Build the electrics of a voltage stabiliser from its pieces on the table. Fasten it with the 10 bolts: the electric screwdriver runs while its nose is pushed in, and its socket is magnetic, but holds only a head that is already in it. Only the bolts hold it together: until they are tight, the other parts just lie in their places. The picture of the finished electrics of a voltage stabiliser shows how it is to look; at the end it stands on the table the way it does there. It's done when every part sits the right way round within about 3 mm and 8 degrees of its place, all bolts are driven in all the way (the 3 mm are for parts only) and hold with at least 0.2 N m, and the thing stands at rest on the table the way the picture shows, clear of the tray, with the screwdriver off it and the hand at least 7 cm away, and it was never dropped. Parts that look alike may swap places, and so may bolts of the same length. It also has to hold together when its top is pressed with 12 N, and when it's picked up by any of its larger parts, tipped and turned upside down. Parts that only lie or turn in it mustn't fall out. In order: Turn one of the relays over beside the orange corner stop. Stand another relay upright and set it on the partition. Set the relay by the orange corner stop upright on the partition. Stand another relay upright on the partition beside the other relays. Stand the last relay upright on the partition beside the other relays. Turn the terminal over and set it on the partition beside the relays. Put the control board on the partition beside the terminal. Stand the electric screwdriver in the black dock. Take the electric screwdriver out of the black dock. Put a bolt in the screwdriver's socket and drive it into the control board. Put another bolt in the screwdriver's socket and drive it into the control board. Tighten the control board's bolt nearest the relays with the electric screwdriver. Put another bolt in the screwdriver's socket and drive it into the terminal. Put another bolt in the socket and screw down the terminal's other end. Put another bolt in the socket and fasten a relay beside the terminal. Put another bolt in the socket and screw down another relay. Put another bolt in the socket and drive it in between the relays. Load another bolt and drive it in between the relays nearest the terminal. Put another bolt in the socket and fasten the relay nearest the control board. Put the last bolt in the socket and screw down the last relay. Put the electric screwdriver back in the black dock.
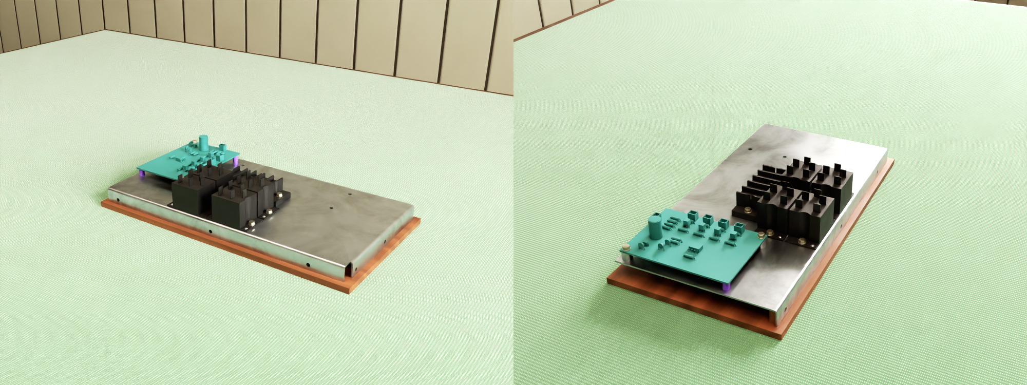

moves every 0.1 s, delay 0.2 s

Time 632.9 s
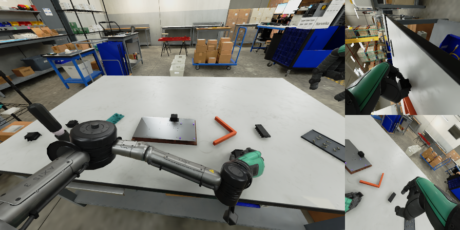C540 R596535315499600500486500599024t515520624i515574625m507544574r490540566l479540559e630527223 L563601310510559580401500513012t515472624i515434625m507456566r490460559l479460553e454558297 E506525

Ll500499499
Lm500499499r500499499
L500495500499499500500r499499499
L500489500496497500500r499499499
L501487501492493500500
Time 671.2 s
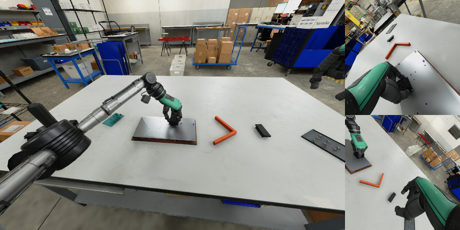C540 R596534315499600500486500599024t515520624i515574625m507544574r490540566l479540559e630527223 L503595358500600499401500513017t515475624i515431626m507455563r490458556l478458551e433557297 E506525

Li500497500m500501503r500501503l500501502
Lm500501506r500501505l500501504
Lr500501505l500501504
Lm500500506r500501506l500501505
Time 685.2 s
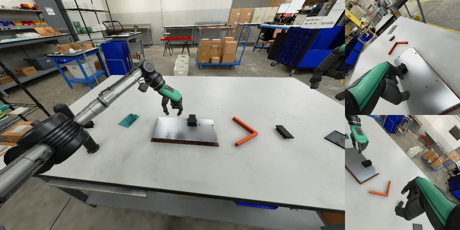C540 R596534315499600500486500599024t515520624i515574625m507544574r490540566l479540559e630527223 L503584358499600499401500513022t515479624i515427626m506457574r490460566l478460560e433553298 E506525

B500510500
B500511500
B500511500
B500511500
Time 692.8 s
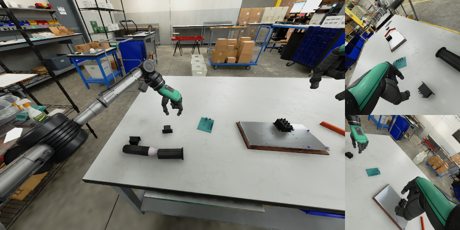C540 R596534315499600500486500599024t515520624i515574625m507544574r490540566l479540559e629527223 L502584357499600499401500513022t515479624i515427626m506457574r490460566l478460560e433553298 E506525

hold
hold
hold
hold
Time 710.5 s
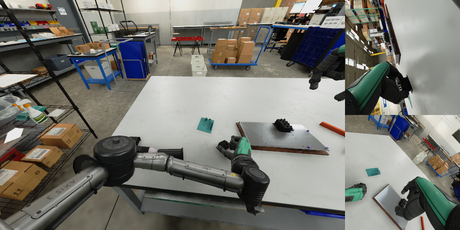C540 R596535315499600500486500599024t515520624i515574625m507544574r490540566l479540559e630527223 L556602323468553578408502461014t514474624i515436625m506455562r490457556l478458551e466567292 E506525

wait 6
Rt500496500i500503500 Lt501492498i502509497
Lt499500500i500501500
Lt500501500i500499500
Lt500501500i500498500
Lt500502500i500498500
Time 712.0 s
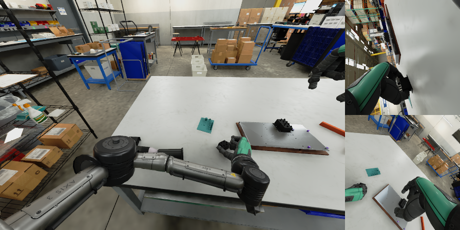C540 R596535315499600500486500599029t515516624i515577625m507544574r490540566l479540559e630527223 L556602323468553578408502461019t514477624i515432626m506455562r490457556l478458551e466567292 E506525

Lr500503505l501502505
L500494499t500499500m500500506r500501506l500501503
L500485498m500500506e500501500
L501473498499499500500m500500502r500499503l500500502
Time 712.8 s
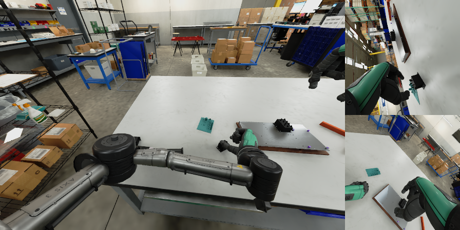C540 R596535315499600500486500599029t515516624i515577625m507544574r490540566l479540559e630527223 L556590322467556576409502459021t515478624i515428626m506457572r490459565l478461557e467565292 E506525

R490511502499507500500 L502445498493494497500e511445511
R484519504499512500500 L501444497493494497500e508444507
R479525506498516500500 L502445497493494496500e508445503
R477527506498518500500 L502445496492493495500e507445499
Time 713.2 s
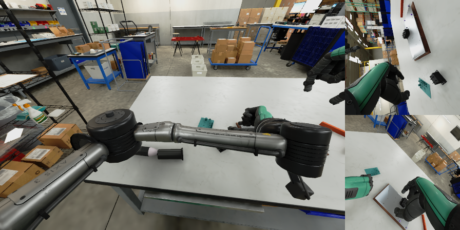C540 R594538315499600500493500600029t515516624i515577625m507544574r490540566l479540559e630527224 L557568321464564568412502452021t515478624i515428626m506457574r490459566l478461559e471548296 E506525

R477527506498519500500 L500446497492493495500e504446495
R477525506498519500500 L491450498492493495500e493448495
R478523505498520500500 L477456500493493494500e479452497
R479524504498520500500e493499525 L462470503492492494500e465468502
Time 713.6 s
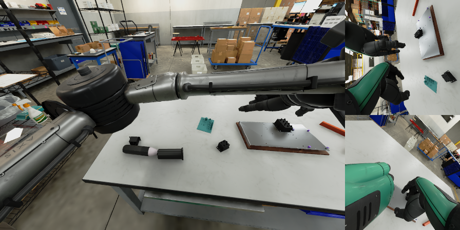C540 R584549318499600497519503598029t515516624i515577625m507544574r490540566l479540559e629527229 L558545320462573557417501444021t515478624i515428626m506457574r490459566l478461559e473526296 E506525

R480523505498520500500 L452482506492493494500
R480522504499519501500 L446492507492493494500e448491505
R480526502498519501500e489501527 L444500508492492494500
R481523503498520501500 L445499508492492493500e446503501
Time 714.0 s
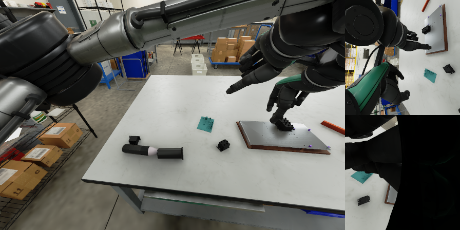C540 R577556319497600495543505590029t515516624i515577625m507544574r490540566l479540559e626526239 L544533320464581547423502436021t515478624i515428626m506457574r490459566l478461559e460511296 E506525

R481527504497520501500 L444504509492492494500
R481521506499520501500 L444498510493492493500
R480526504498520501500 L444502508493492493500
R480525504499519501500 L445500508493492493500
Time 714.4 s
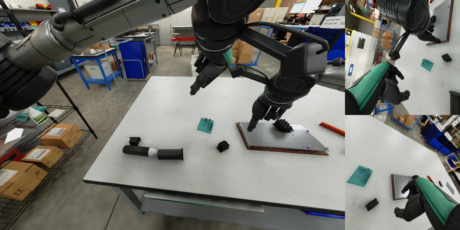C540 R569568322494600494566509574029t515516624i515577625m507544574r490540566l479540559e621527251 L522534323468588534430502428021t515478624i515428626m506457574r490459566l478461559e438513297 E506525

R479528504499519502500 L446500508493492494500e452512483
R481530504499518502500 L446500508493493494500
R484528504499515501500 L445498507494493493500
R489525502500511501500 L445499506495493493500
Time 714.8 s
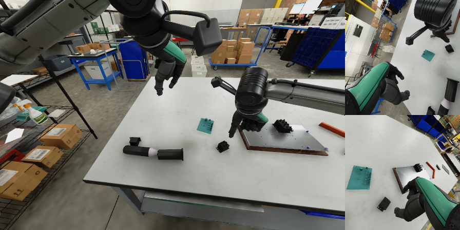C539 R559582325489599494586512550029t515516624i515577625m507544574r490540566l479540559e613531263 L496536327475595520440501420021t515478624i515428626m506457574r490459566l478461559e416520293 E506525

R494520500 L445499506495493493500
R499513499 L446499506495493493500
L446499507495493493500
R500500500 L447499507496493493500
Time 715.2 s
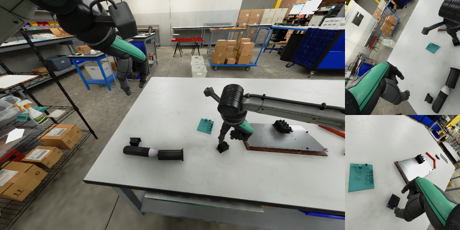C539 R555592325488599496592513538029t515516624i515577625m507544574r490540566l479540559e608535269 L473536330484598511449501414021t515478624i515428626m506457574r490459566l478461559e398526282 E506525

L447501508496494493500
L449501508497495494500
L454501508498495495500
L460500506498496496500
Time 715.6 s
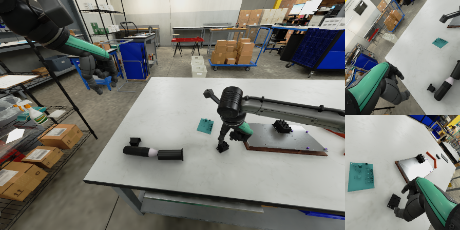C539 R555593326488599496591513538029t515516624i515577625m507544574r490540566l479540559e608536269 L451536334494600504457501410021t515478624i515428626m506457574r490459566l478461559e386530268 E506525

L466499504498497497500
L477499502499498498500
L489499501
hold
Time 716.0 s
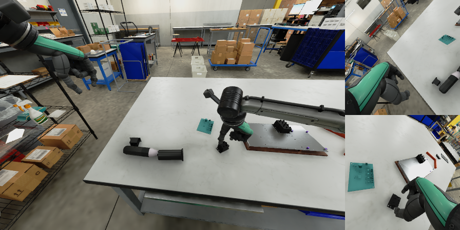C539 R555593326487599496591513538029t515516624i515577625m507544574r490540566l479540559e608536269 L435536336500600501461501408021t515478624i515428626m506457574r490459566l478461559e380531258 E506525

hold
hold
hold
hold
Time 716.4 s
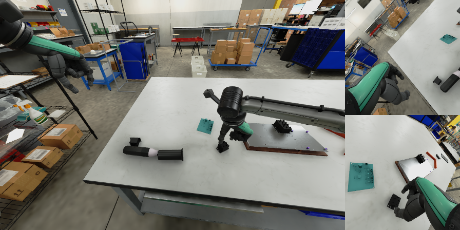C539 R555593326487599496591513538029t515516624i515577625m507544574r490540566l479540559e608536269 L434536336500600501462501408021t515478624i515428626m506457574r490459566l478461559e380531256 E506525

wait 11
Rt500501500i500499500
R500505500t501504500i501496500
R500512500500499500500t501510499i501491499m500500498r500500498l500500499
R499516500499498500500t500501500i501500500m500500501r499500500l500499500
R499516499500498500500i500503500r500500501
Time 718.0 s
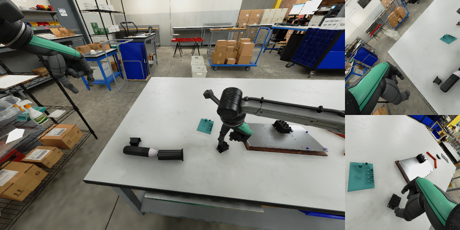C539 R555594326487599496591513538025t515519624i515574625m507544574r490540566l479540559e608536269 L434536336500600501462501408021t515478624i515428626m506457574r490459566l478461559e380531257 E506525

R499513499500498500500r500500501
R500510499
R500506500500499500500
hold
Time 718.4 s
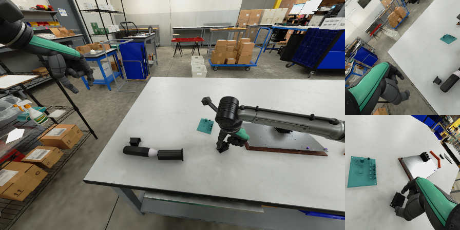C539 R555600325488599495590513541025t515519624i516575625m507544575r490540566l479539559e608539269 L434536336500600501462501408021t515478624i515428626m506457574r490459566l478461559e380531257 E506525

R500500500
Rt500503500i500498500
Rt500505500i500496500
hold
Rt500504500i500496500
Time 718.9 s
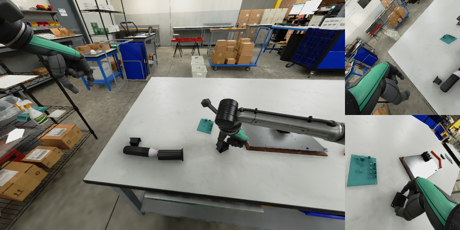C539 R555601326488599495590513542025t515519624i515575625m507544575r490540566l479539559e608540269 L434536336500600501462501408021t515478624i515428626m506457574r490459566l478461559e380531257 E506525

Rt500503500i500496500
Rt500503500i500496500
Rt500503500i500496500
Rt500499500i500499500
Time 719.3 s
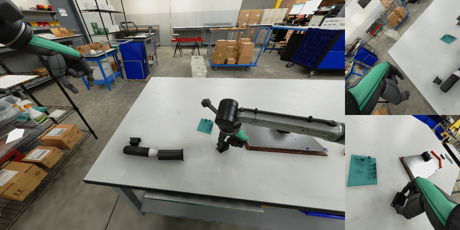C539 R555601326488599495590513542017t515525624i516569625m507544575r490540566l479539559e608540269 L434536336500600501462501408021t515478624i515428626m506457574r490459566l478461559e380531257 E506525

Rt500505499i500495499m500500499r500500499
Rt501512497i501489497m500500497r500500497l500501498
Rt501517495i502484495l501500497
Rt501516496m500500497r500500497l501500497
Rt501516496i502484496m500500497r500500497l501500497
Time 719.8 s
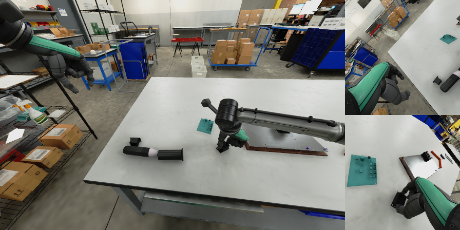C539 R555601326488599495590513542014t515527624i515567625m507544573r490540564l479539558e608540269 L434536336500600501462501408021t515478624i515428626m506457574r490459566l478461559e380531257 E506525

Rm500500497r500500497
Rm500500497r500500497l500500498
Rm500500497r500501497l500500498
Rm500500497l500500498
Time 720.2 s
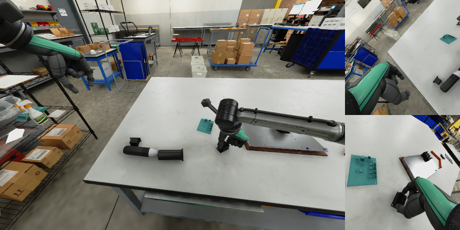C539 R555601326488599495590513542013t515527624i515567625m507544569r490540561l480539555e608540269 L434536336500600501462501408021t515478624i515428626m506457574r490459566l478461559e380531257 E506525

Rm500500497r500501497l500501498
Rm500500497
Rr500501498l500501499
Rm500501498l500501499
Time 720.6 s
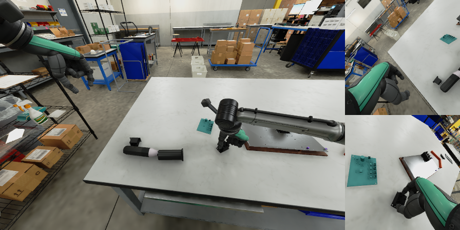C539 R555601326488599495590513542013t515527624i515566625m507544565r490541558l479540552e608540269 L434536336500600501462501408021t515478624i515428626m506457574r490459566l478461559e380531257 E506525

Rr500501499
Rr499502499l500501500
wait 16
E498499
E482499
E453497
E418495
